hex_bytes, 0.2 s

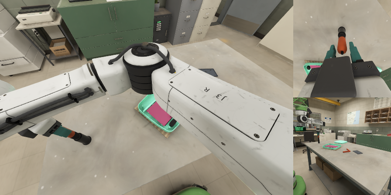R -335 397 112, 0 100 0, -90 0 43, 46. Base. Head -20 56. Camera 1360, 0 83 56, 100 0 0

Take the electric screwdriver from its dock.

7FA7FC8E08088047FE83E800800800800800
